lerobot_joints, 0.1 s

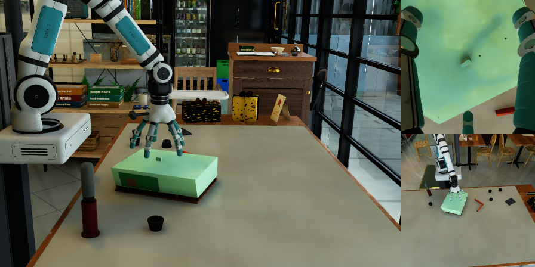R joints -22 10 132 2 39 -50, 406 146 138, -3 1 -100, 34 94 0, 158, tips 0 -91 147, 85 -28 147, 53 72 147, -53 72 147, -86 -28 147. Torso joints 634. Base. Camera 534 -1257 573, 1 96 -27, 100 0 2
{"j1.pos": -21.9, "j2.pos": 9.6, "j3.pos": 132.0, "j4.pos": 2.1, "j5.pos": 39.3, "j6.pos": -49.8, "grip.pos": 100, "thumb_x.pos": 0.0, "thumb_y.pos": -90.6, "thumb_z.pos": 146.6, "index_x.pos": 85.2, "index_y.pos": -27.7, "index_z.pos": 146.9, "middle_x.pos": 52.6, "middle_y.pos": 72.2, "middle_z.pos": 147.0, "ring_x.pos": -52.6, "ring_y.pos": 72.2, "ring_z.pos": 147.0, "little_x.pos": -85.9, "little_y.pos": -28.1, "little_z.pos": 146.6, "t1.pos": 633.6, "forward.pos": 0.0, "left.pos": 0.0, "turn_left.pos": 0.0}

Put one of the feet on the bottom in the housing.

{"j1.pos": -20.0, "j2.pos": 7.9, "j3.pos": 132.5, "j4.pos": 2.1, "j5.pos": 40.5, "j6.pos": -51.6, "grip.pos": 97, "thumb_x.pos": 0.0, "thumb_y.pos": -83.6, "thumb_z.pos": 146.6, "index_x.pos": 79.7, "index_y.pos": -26.2, "index_z.pos": 146.9, "middle_x.pos": 49.6, "middle_y.pos": 67.7, "middle_z.pos": 147.0, "ring_x.pos": -49.6, "ring_y.pos": 67.7, "ring_z.pos": 147.0, "little_x.pos": -79.9, "little_y.pos": -25.6, "little_z.pos": 146.6, "t1.pos": 633.7, "forward.pos": -0.3, "left.pos": -0.1, "turn_left.pos": 0.0}
